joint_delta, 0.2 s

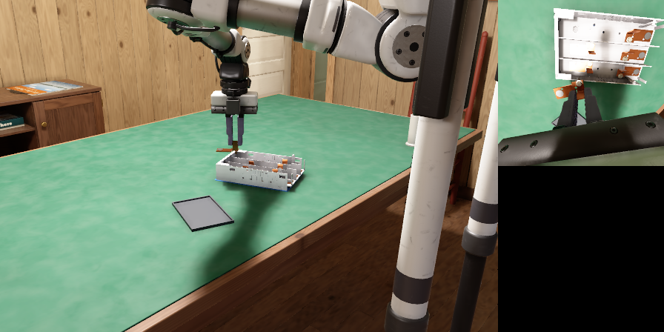R joints -41 103 107 110 83 70 -14, 697 -91 878, 0 0 -100, -79 -62 0, 13. Torso joints 673. Base. Camera -82 706 1224, 63 -69 -35, -74 -68 0

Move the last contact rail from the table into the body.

R577479499443502508565495
